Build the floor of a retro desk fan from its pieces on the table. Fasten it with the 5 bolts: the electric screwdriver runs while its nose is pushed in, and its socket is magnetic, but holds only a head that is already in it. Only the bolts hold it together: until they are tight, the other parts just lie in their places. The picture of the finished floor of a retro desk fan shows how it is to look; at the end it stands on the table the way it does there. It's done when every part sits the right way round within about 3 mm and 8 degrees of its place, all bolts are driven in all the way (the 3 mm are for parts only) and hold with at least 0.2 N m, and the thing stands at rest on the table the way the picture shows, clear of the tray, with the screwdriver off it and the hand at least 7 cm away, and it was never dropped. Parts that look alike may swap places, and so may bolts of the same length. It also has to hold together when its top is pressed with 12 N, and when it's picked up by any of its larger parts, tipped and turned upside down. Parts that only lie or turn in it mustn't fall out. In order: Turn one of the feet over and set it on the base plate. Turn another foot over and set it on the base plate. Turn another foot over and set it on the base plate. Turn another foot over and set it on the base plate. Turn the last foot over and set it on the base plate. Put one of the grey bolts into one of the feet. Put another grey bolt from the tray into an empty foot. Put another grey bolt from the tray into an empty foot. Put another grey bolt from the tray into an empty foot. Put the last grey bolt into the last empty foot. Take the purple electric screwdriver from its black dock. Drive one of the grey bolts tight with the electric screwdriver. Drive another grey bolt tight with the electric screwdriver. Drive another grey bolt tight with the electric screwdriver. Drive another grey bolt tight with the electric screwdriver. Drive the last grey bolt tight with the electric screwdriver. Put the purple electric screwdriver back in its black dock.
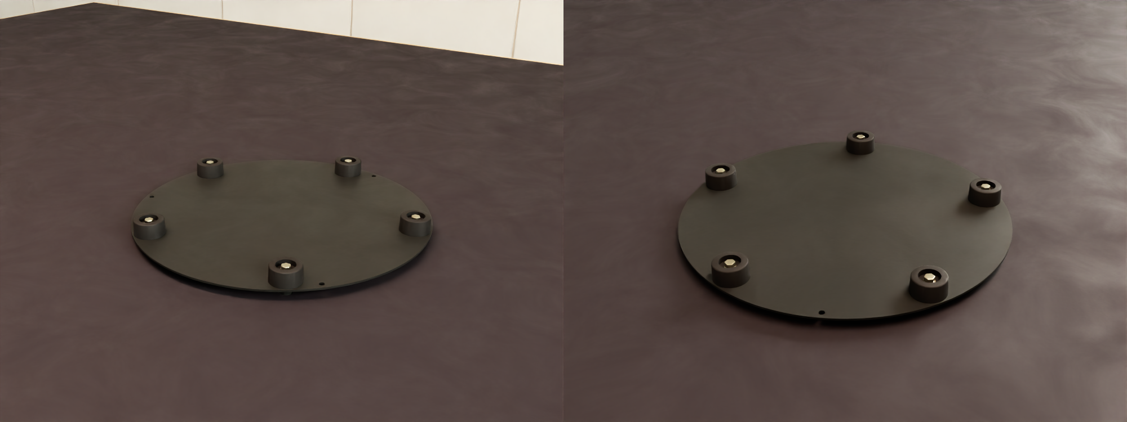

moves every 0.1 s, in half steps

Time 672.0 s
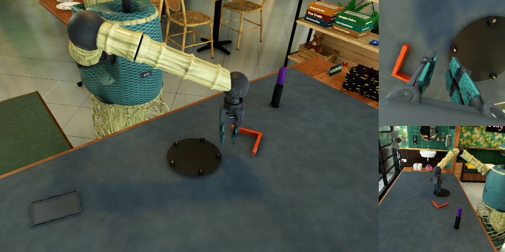C538 R544679475501600509400500507043e430583478

R563454582497482501500
R559458576497482501500
R558460575498482499500
R558462578498482499500e552492533
R560462579498480499500
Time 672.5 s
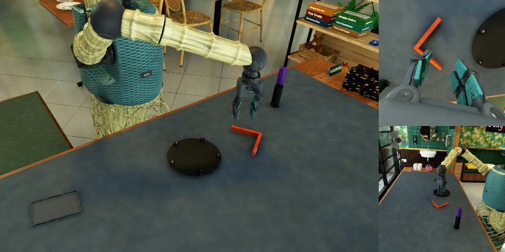C538 R561667497499600506401500490052e445579488

R560464575498480499500
R557464577498482499500
R557464580498482499500
R557466580498480499500e557502544
R560468579498480499500
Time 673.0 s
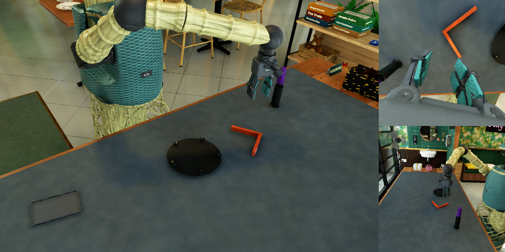C538 R577657519499600504404500471052e461577501

R560470579498482499500
R559470581498482499500
R559472584498480499500e559520545
R560476582497480498500
R560478579497480498500e558518556
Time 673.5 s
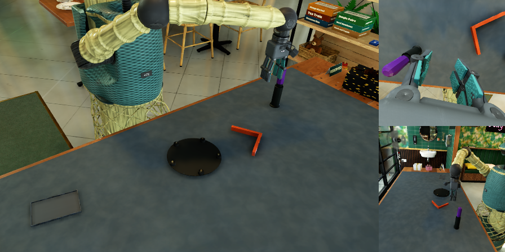C538 R594649541499600502411500454052e477580515

R559476581498480499500
R557482580499482497500
R553490572499484497500
R542496560498486499500e541522547
R530500542498490499500e532528524
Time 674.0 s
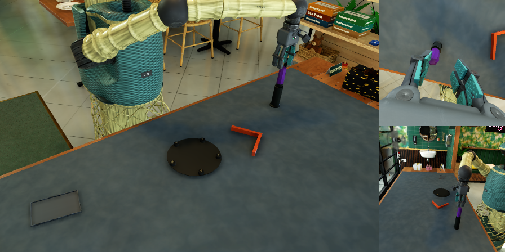C538 R608645561499600500420499440052e492586532

R517506521
R507506507e508518496
hold
hold
hold
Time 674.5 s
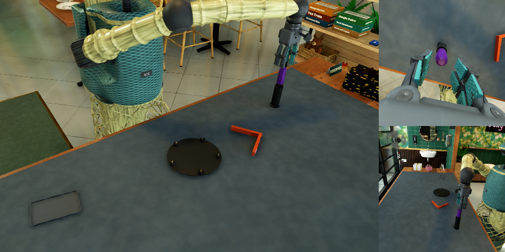C538 R611646564500600500421500439052e495590533

hold
R500500500
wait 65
R500502500
R501510498
R503524499
R502542501
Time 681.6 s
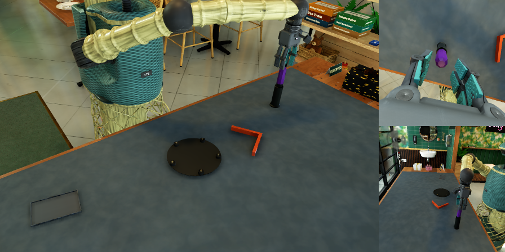C538 R611649564500600500421500439052e495591532

R502554501
R501562498
R498564499e505528482
R498556499
R500542500
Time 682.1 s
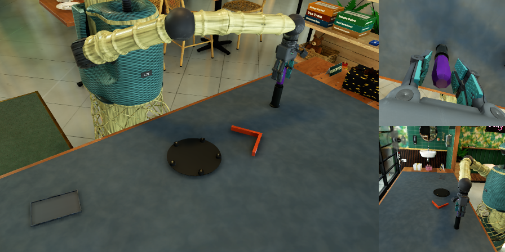C538 R611665564500600500421500439052e497597529

R500526500
R500512500
R498504499
hold
hold
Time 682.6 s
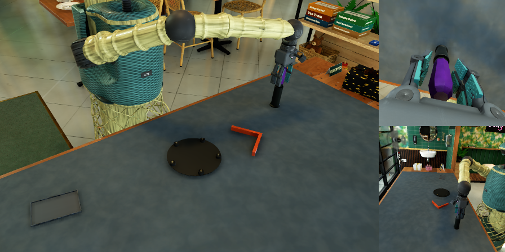C538 R611669564500600500421500439052e497598528

R500498500500498500460
R500498500500498500460
R500500500500500500460
R500500500500500500470
hold
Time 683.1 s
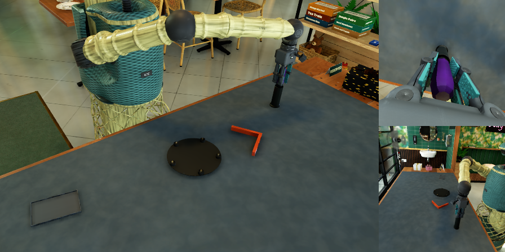C538 R611669564500600500422500438028e497598528

hold
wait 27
R498496499
R498486499
R499466497
R500438500
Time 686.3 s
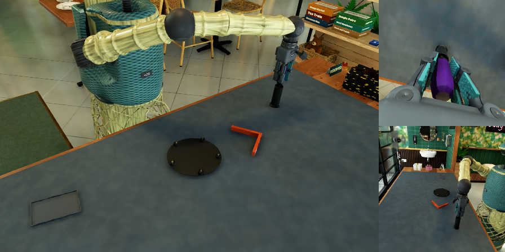C538 R611664563500600500422500438028e497597529

R502420501e493474514
R501408503
R497404501
R492406497e487468515
R482418488
